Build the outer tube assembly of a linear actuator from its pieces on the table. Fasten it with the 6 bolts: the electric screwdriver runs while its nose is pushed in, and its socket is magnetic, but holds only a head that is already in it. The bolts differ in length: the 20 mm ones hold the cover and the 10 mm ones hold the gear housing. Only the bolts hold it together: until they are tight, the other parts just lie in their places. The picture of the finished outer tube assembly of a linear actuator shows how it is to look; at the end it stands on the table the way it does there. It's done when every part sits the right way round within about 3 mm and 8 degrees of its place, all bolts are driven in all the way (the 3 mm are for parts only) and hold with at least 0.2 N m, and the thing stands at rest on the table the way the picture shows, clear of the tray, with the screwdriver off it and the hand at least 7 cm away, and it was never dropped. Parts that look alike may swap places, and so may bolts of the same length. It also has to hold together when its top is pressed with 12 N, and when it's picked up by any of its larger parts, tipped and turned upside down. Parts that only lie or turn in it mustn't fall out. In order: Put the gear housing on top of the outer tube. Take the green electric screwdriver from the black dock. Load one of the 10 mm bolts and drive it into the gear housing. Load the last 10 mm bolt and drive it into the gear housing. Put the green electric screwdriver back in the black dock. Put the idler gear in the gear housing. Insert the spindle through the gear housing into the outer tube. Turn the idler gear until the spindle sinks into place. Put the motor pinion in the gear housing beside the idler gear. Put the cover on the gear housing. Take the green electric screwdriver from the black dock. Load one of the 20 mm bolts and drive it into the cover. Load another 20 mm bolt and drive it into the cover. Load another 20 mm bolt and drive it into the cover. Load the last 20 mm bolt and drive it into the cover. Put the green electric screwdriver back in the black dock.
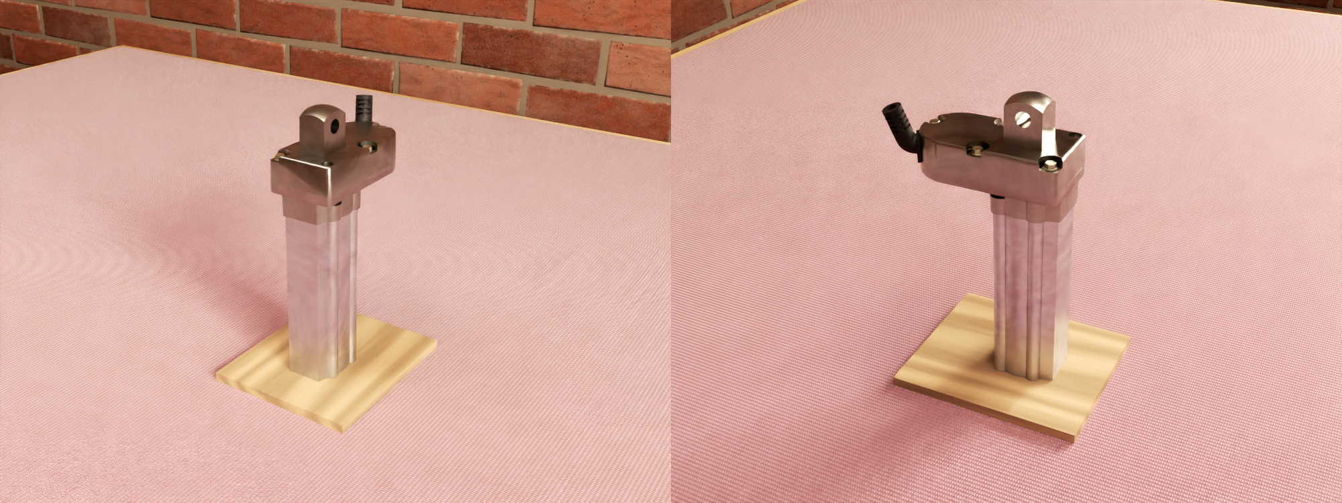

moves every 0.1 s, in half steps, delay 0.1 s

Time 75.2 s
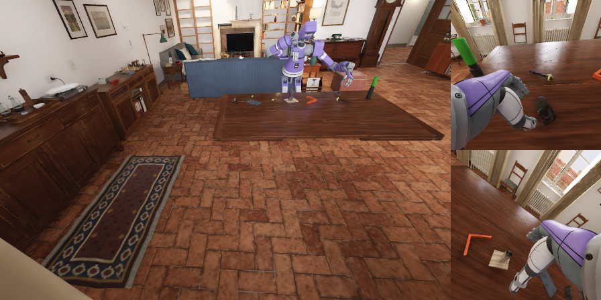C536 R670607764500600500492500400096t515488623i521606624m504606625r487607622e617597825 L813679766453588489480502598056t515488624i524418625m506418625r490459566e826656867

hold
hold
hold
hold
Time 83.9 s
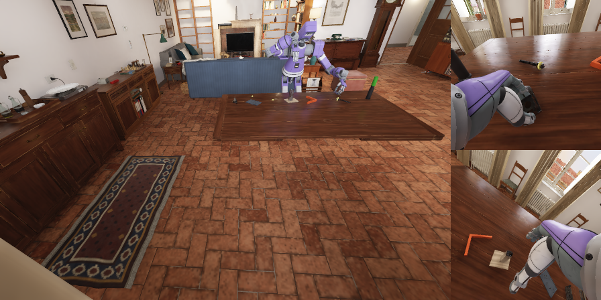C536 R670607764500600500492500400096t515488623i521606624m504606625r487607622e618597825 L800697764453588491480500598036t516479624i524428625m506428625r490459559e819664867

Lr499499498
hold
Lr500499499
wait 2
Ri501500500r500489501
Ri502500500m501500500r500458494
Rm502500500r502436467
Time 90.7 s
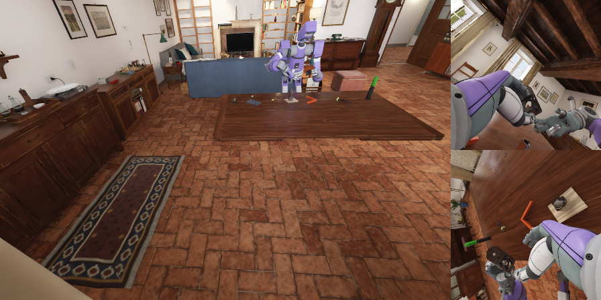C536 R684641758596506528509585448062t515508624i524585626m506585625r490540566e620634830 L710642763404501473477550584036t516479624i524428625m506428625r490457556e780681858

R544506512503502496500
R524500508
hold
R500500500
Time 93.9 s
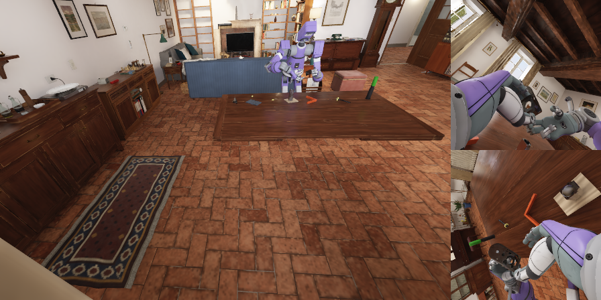C536 R692643760597500526513586451062t515508624i524585626m506585625r490540566e621638831 L710642763404501473477550584036t515479624i524428625m505428625r490457556e780681858

hold
Lt501486498
hold
hold
hold
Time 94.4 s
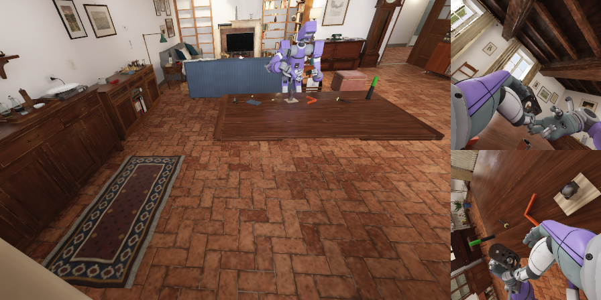C536 R692643760597500526513586451062t515508624i524585626m506585625r490540566e621638831 L710642763404501473477550584036t515479624i524428625m505428625r490457556e780681858

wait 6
R509498500502500499500
R522496500501498497500
R538494499503498496500
R546494502503498496500
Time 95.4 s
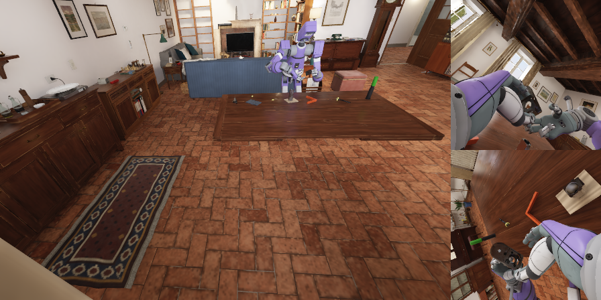C536 R695642760596499526514587452062t515508624i524585626m506585625r490540566e622638830 L710642763404501473477550584036t515479624i524428625m505428625r490457556e780681858

R543494506
R534496506
R525498505 Li499507498
R518500505
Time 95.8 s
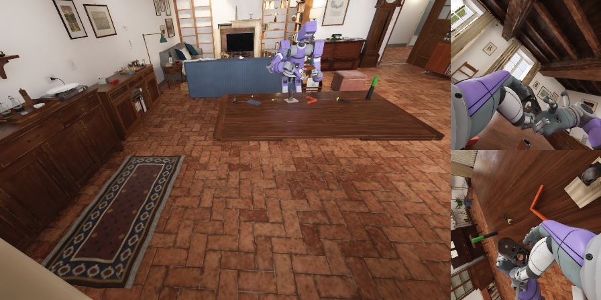C536 R704641761596497527515587453062t515508624i524585626m506585625r490540566e625639828 L710642763404501473477550584036t515479624i524428625m505428625r490457556e780681858

hold
R503500501
R500500500t500502500i500499500m500499500 Li500507499
Rt500506500i500496500m500495500
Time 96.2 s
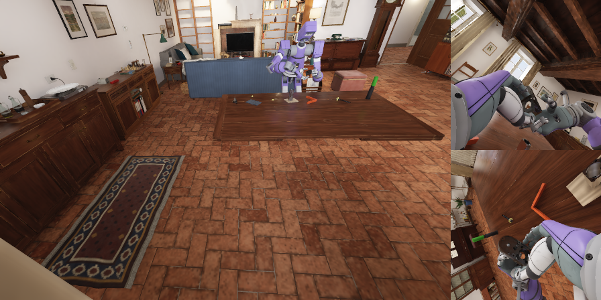C536 R706641761596497527515587453062t515508624i524585626m506585625r490540566e626639828 L710642763404501473477550584036t515479624i524428625m505428625r490457556e780681858

Rt500506500
Rt500505500i500496500m500495500
Rt500504500i500495500m500495500
Rt500504500i500495500m500495500
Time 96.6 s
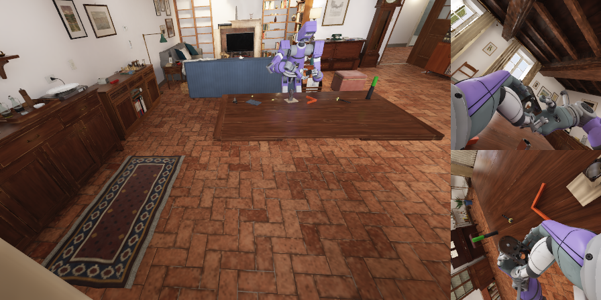C536 R706641761596497527515587453051t515514624i523581626m506580625r490540566e626639828 L710642763404501473477550584036t515479624i524428625m505428625r490457556e780681858

Ri500495500m500495500
Rt500504500i500495500m500501500
Rt500504500i500495500
Rt500504500i500500499 Lm500506499
Rt500499500i500498500m500499500
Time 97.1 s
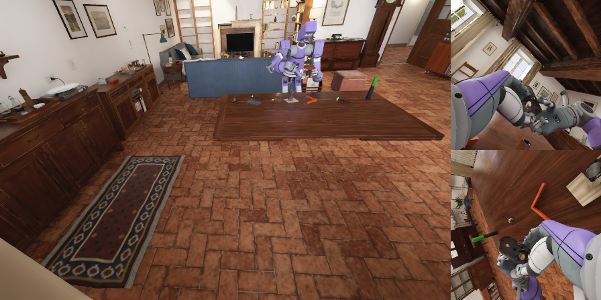C536 R705641761596498527515587453043t515519624i524576626m506578625r490540566e626639828 L710642763404501473477550584036t515479624i524428625m505428625r490457556e780681858

Rt500504499i500495499m500496499r500500499
Rt500510498i499492499m500494499r500500497
Rt501514497i499491498m500493498
Rm500494499r500500497 Lm500507498
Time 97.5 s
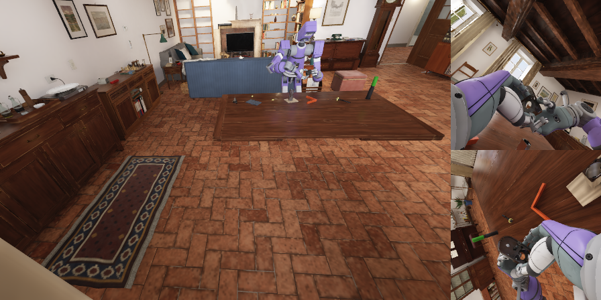C536 R706641761596498527515587453040t515520624i524575625m506576625r490540565e626639828 L710642763404501473477550584036t515479624i524428625m506428626r490457556e780681858

Rt501513498i499491499m500494499r500500497 L500500500
hold
Rr500500497
Rr500501497
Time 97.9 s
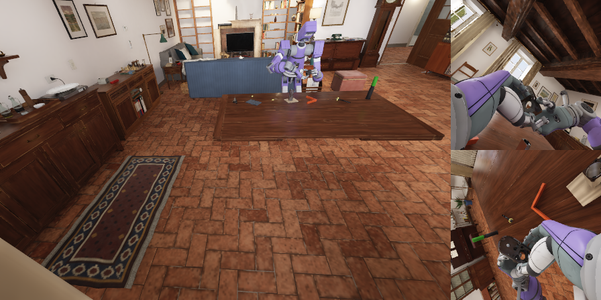C536 R706641761596497527515587453039t515521624i524575626m506575625r490540561e626639828 L710642763404501473477550584036t515479624i524428625m506428626r490457556e780681858

hold
Rr500501497
hold
Rr500501498 Lt501489498i499506499m500505498
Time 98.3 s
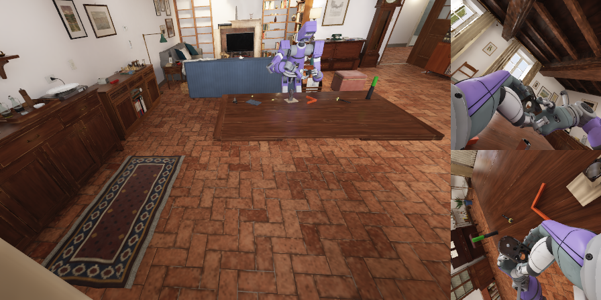C536 R706641761596497527515587453039t515521624i523575626m506575625r490542557e626639828 L710642763404501473477550584036t515479624i524428625m506428626r490457556e780681858

Lt500496499i500502499m500502499
Rr500501499 Lt500501500i500499500m500499500
Lt500501500i500499500m500499500
Lt500502500i500498500m500498500
Lt500502500i500498500m500498500
Lt500505500i500495500m500495500r500500501
Lt500508500i500492500m500492500r500501505
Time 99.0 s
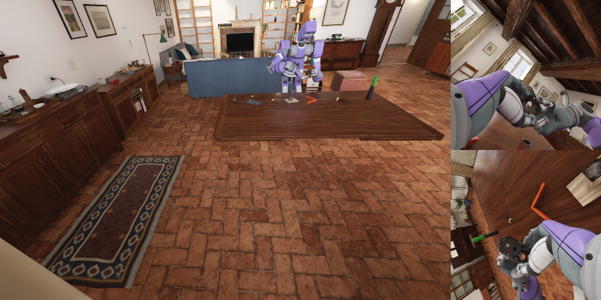C536 R706641761596497527515587453039t515521624i523575626m506575625r490543556e626639828 L710642763404501473477550584041t515482624i524426625m506426625r490457556e780681858

Lt500506500
Lr500501505
Li499499500r500501505
Lr500501505
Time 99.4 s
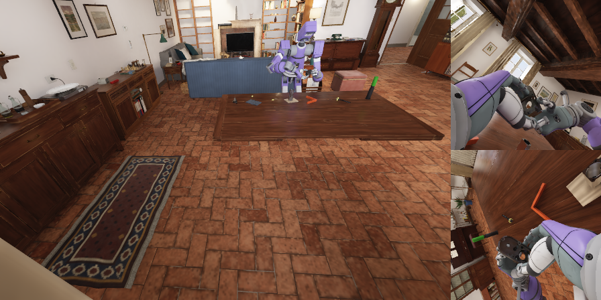C536 R706641761596498527515587453039t515521624i523574626m506575625r490543556e626639828 L710642763404501473477550584055t515488625i524418625m506418625r490458561e780681858

Lr500501504
hold
L501500502
L511500504498500501500
L523498506
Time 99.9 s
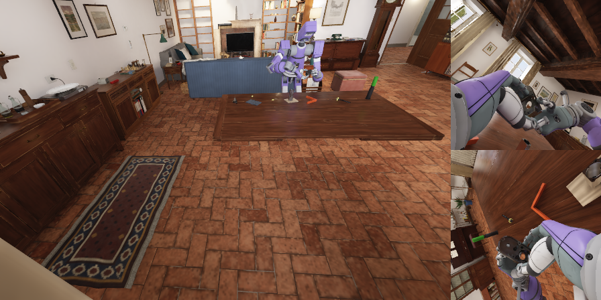C536 R706641761596498527515587453039t515521624i523574626m506575625r490543556e626639828 L710642763404501473477550584056t515489625i523418625m506418625r490460566e780681858

L541498511
L554500514
L559500516
L557500516
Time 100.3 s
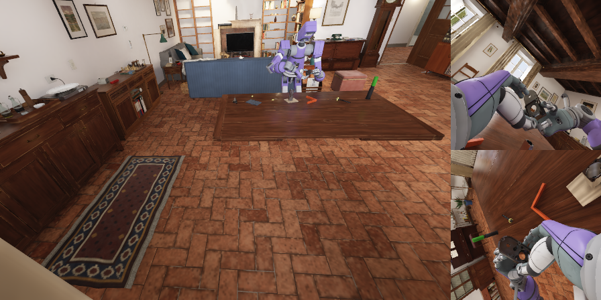C536 R706641761596497527515587453039t515521624i523574626m506575625r490543556e626639828 L718641765404500473477550583056t515489625i523418625m506418625r490460566e787680861

L549500514
L537500511
L521500505
hold
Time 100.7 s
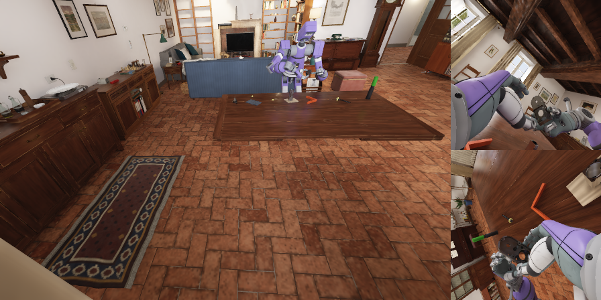C536 R706641761596497527515587453039t515521624i523574626m506575625r490543556e626639828 L728642768404500473477550583056t515489625i523418625m506418625r490460566e791680867

L500500500
hold
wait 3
Ri500492499
hold
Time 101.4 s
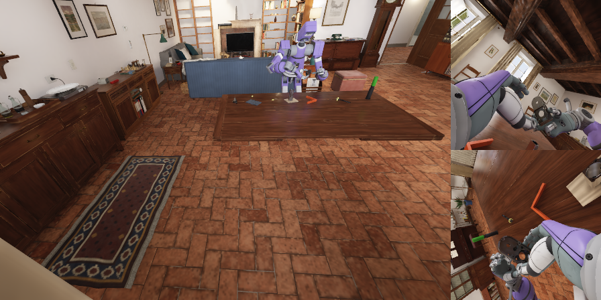C536 R706641761596498527515587453039t515521624i523574626m506575625r490543556e626639828 L730641768404500473477550583056t515489625i523418625m506418625r490460566e792680867

hold
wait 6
Rt502513497
hold
hold
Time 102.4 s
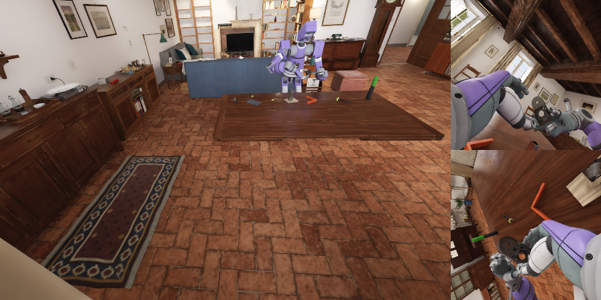C536 R706641761596498527515587453039t515521624i524574626m506575625r490543556e626639828 L730641768404500473477550583056t515489625i523418625m506418625r490460566e791680867

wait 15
Rt501513498
hold
hold
hold
hold
hold
hold
hold
hold
hold
hold
hold
hold
hold
Ri499491498
hold
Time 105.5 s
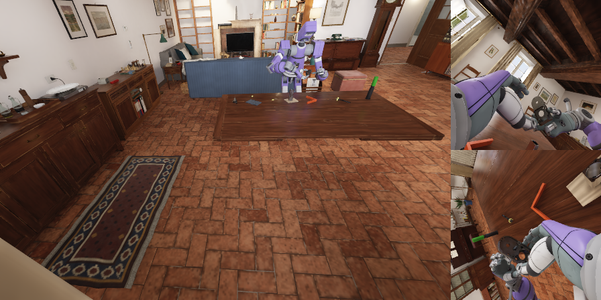C536 R706641761596497527515587453039t516521624i524575626m506575625r490543556e626639828 L730641768404500473477550583056t515489625i523418625m506418625r490460566e791680867

hold
Rt501514497i499492499
Rt501514497i499492499m500494499
hold
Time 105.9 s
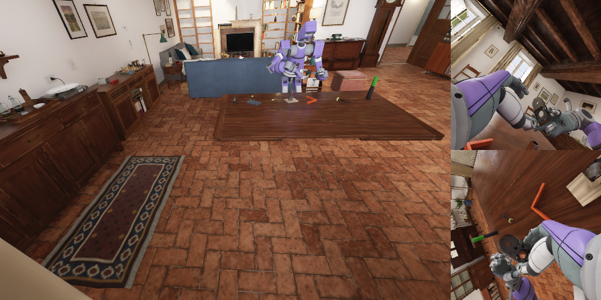C536 R706641761596497527515587453037t516522624i524573625m506575625r490543556e626639828 L730641768404500473477550583056t515489625i523418625m506418625r490460566e791680867

hold
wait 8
Rt500513497
hold
hold
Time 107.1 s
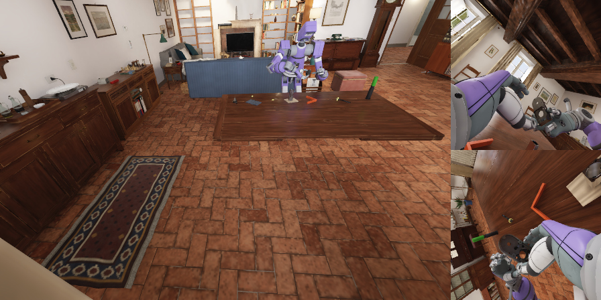C536 R706641761596497527515587453037t516522624i524573625m506574625r490543556e626639828 L730641768404500473477550583056t515489625i523418625m506418625r490460566e791680867

hold
Rt502513497
hold
hold
hold
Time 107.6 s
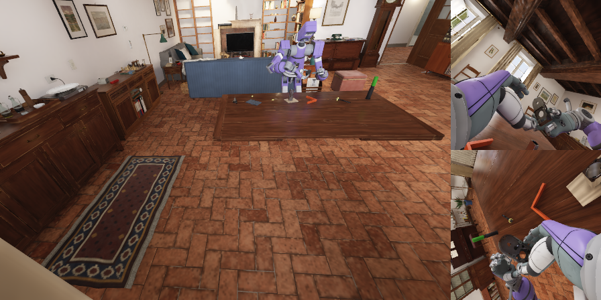C536 R706641761596497527515587453037t515522624i524573625m506574625r490543556e626639828 L730641768404500473477550583056t515489625i523418625m506418625r490460566e791680867

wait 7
Rm499494498
R496500497497498504500 L513500498
R490502494493496508500 L529498495
R483502488487492513500 L549498491
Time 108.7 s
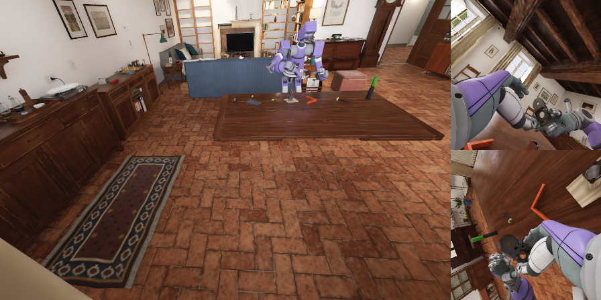C536 R705641761596499528514587452037t516522624i524573625m506574625r490543556e626639828 L731641768404500473477550583056t515489625i523418625m506418625r490460566e792680867

R479500484482488518500 L566498490
R475502481480486523500 L579496488
R472502480477486525500 L590496487
R471502481477484525500t500514498 L594496487
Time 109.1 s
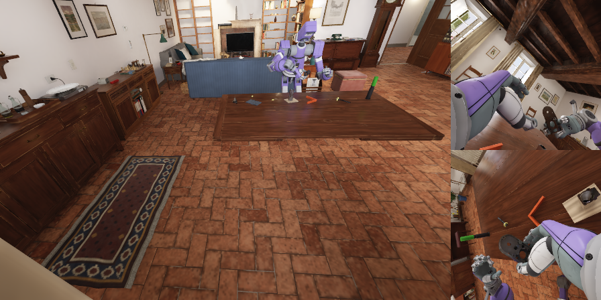C536 R700643758592517535507581442037t516522624i524573625m506574625r490543556e627634824 L746641766404500473477550583056t515489625i523418625m506418625r490460566e795679868

R473502482477484525500 L593498485
R473502482478484527500 L593496485
R472504480478486527500t501514497 L591494486
R473502482477486525500 L582494486
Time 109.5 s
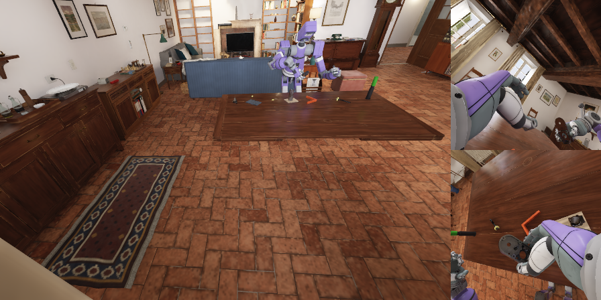C536 R694644754582540541501571429037t515522625i524573625m506574625r490543556e628628821 L766640763404500473477550583056t515489625i523418625m506418625r490460566e800676866

R473502482477486525500 L576494487e532480484
R473502482477484525500 L564496490
R474504484477484525500 L546498493
R473504482477484525500 L525498497
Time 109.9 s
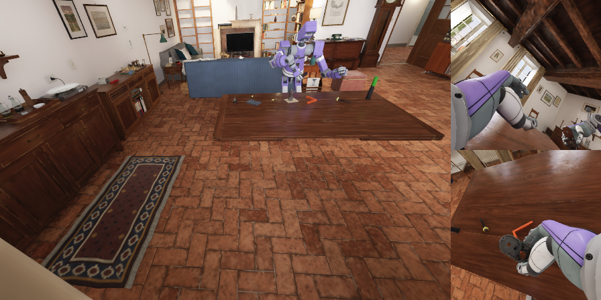C536 R688645750571558540498559419037t515522624i524573625m506574625r490543556e629624819 L780639761404500473477550583056t515489625i523418625m506418625r490460566e806672863

R474506484477486525500 L508500498
R474504484477486525500
R475504486477486525500
R472504485477484525500
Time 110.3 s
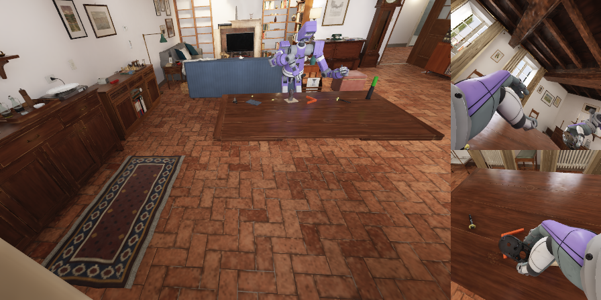C536 R681647746552578535498541409037t515522624i524573625m506574625r490543556e628620819 L783639761404500473477550583056t515489625i523418625m506418625r490460566e807672862

R474504484477484525500
R474506484477484525500t502514497
R475506486477486525500
R475506486477486525500
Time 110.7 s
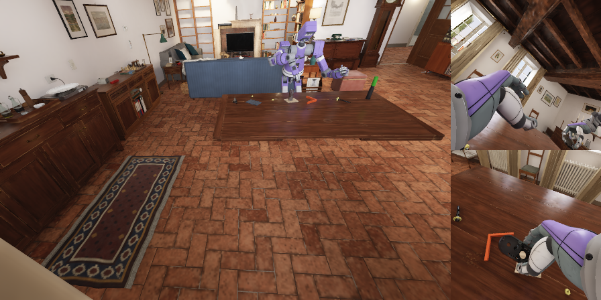C536 R675649742532591525503525403037t515522624i524573625m506574625r490543556e627619819 L783639761404500473477550583056t515489625i523418625m506418625r490460566e807672862

R475506486477486525500
R475508486477484525500t501514497m500495499
R473512486477484525500
R476522487479486521500
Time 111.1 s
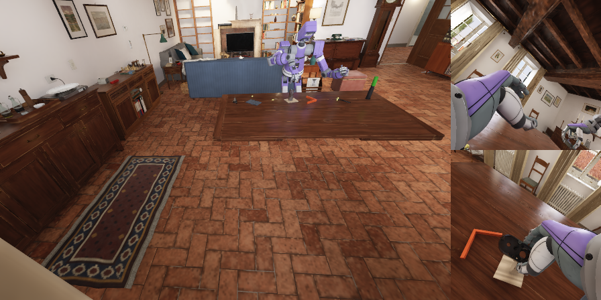C536 R668651738512599510511509401037t515522624i524573625m506574625r490543556e624618821 L783639761404500473477550583056t515489625i523418625m506418625r490460566e807672862

R479534490481488520500
R488542493487492513500
R496542496
R499530498
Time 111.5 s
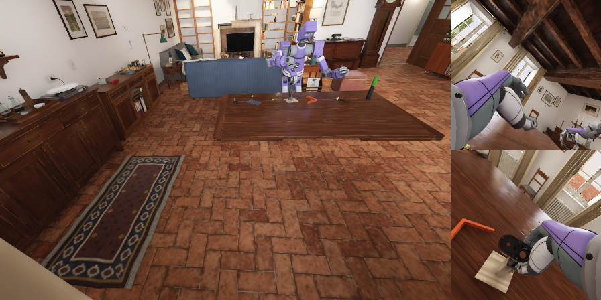C536 R664658736500600499518499402037t515522624i524573625m506574625r490543556e621621824 L783639761404500473477550583056t515489625i523418625m506418625r490460566e807672862

R500510500
hold
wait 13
Rt500514497
hold
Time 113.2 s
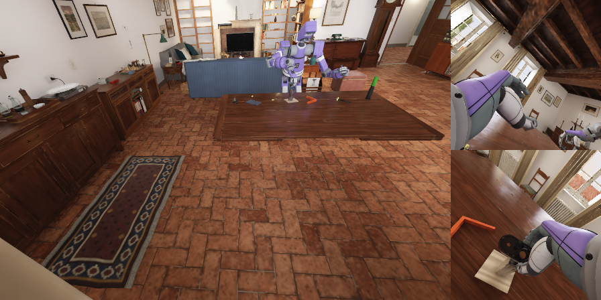C536 R664661736500600499518499402037t515522624i524573625m506574625r490543556e621623824 L783639761404500473477550583056t515489625i523418625m506418625r490460566e807672862

hold
Rt501514497
Rt502514497
hold
hold
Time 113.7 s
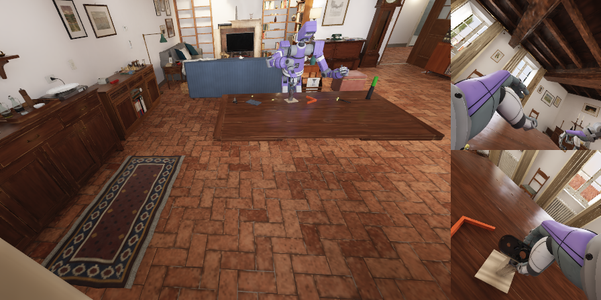C536 R664661736500600499518499402037t514522624i524573625m506574625r490543556e621623824 L783639761404500473477550583056t515489625i523418625m506418625r490460566e807672862

hold
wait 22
R502502499503500501500
R502508499508502503500
R501514497513502505500
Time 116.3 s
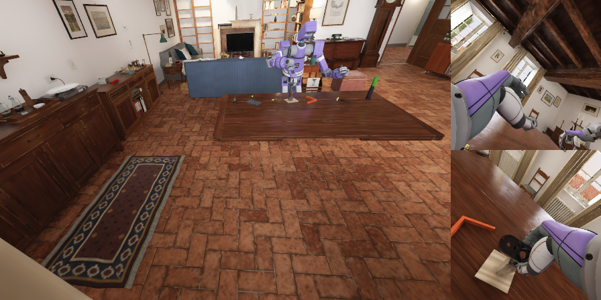C536 R664661736500600500518500402037t515522624i524573625m506574625r490543556e622623824 L783639761404500473477550583056t515489625i523418625m506418625r490460566e807672862

R500520496516504505500
R500522496516504505500t502514497
R501522497513502505500
R502520499m501495499
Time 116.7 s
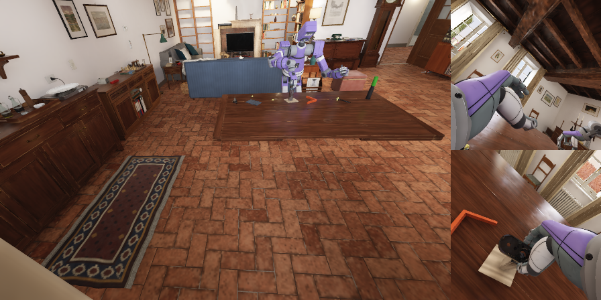C536 R664665735497599510515511402037t515522624i524573625m506574625r490543556e627622820 L783639761404500473477550583056t515489625i523418625m506418625r490460566e807672862

R500514500503500501500
R498510501
R500504500
hold
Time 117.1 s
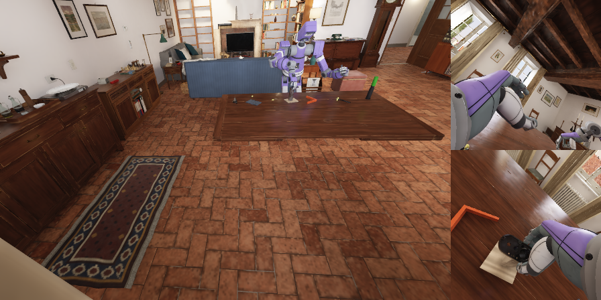C536 R664668735496599514515515402037t515522624i524573625m507574625r490543556e628623819 L783639761404500473477550583056t515489625i523418625m506418625r490460566e807672862

hold
hold
hold
hold
hold
hold
hold
hold
Rm499494499
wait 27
R500500500499500503500
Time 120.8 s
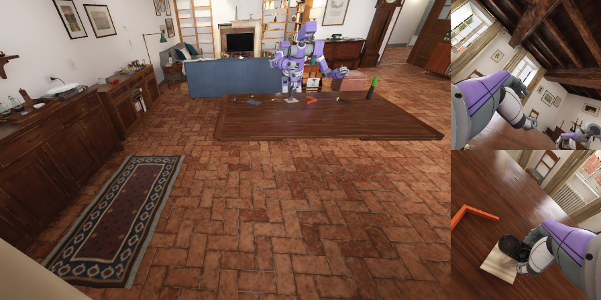C536 R664668735496599514515515402037t515522624i524573625m506574625r490543556e628623819 L783639761404500473477550583056t515489625i523418625m506418625r490460566e807672862

R501500502497500504500
R501500502
R498504501
R498506501501500502500
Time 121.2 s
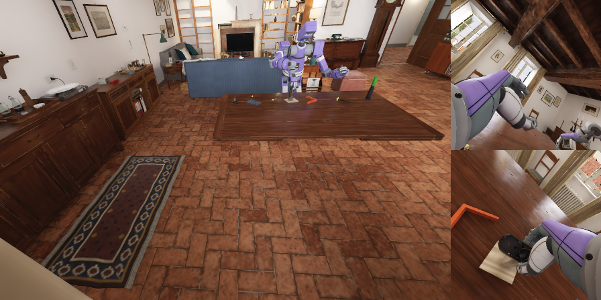C536 R664668736494599513515514402037t515522624i524573625m506574625r490543556e628623819 L783639761404500473477550583056t515489625i523418625m506418625r490460566e807672862

R500506500
R500504500
R500506500
R500508500
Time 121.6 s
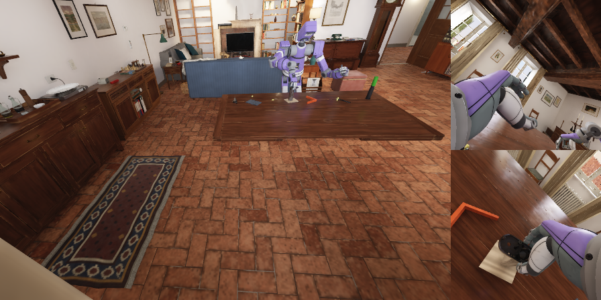C536 R664669736493599513515514402036t516522624i524573625m506574625r490543556e628623819 L783639761404500473477550583056t515489625i523418625m506418625r490460566e807672862

R500500500
hold
hold
hold
Rt501514497
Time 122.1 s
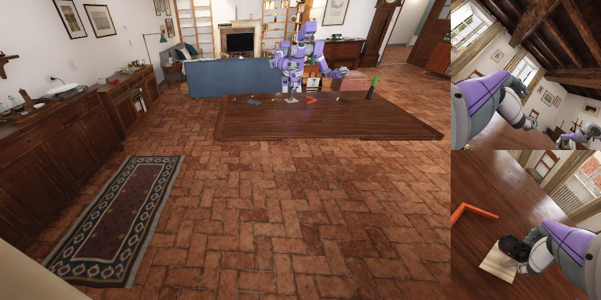C536 R664669736493599513515514402036t515522624i524572625m506574625r490543556e628623819 L783639761404500473477550583056t515489625i523418625m506418625r490460566e807672862

hold
hold
hold
hold
hold
hold
hold
hold
Rt500514497
hold
hold
hold
Rt501514497
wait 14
Rt502514497
hold
hold
hold
hold
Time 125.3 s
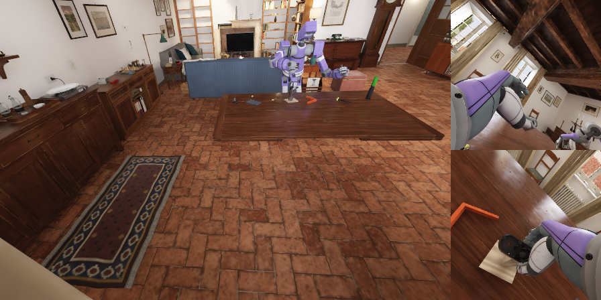C536 R664669736493599513515514402036t515522624i524572625m506574625r490543556e628623819 L783639761404500473477550583056t515489625i523418625m506418625r490460566e807672862

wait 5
R500500500
R500498500
R500496500t501514497
hold
R500496500
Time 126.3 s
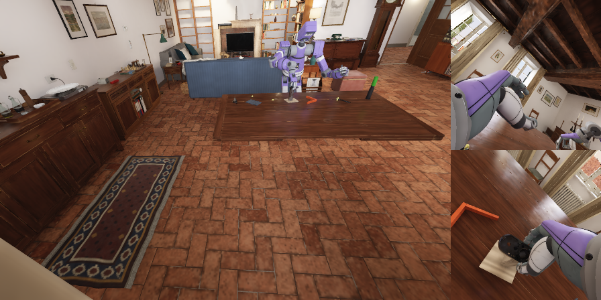C536 R664669736493599513515514402036t515522624i524573625m506574625r490543556e628623819 L783639761404500473477550583056t515489625i523418625m506418625r490460566e807672862

hold
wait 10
Rt500514497
hold
hold
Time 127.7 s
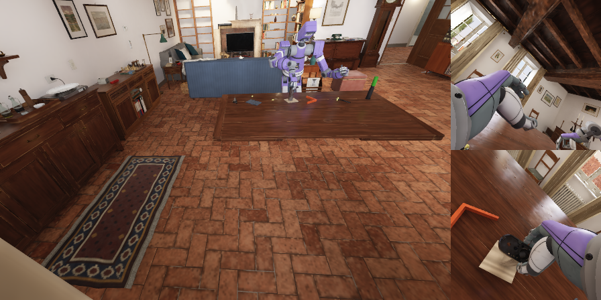C536 R664668736493599513515514402036t515522624i524573625m506574625r490543556e628623819 L783639761404500473477550583056t515489625i523418625m506418625r490460566e807672862

Rt501514497m500494498
hold
hold
hold
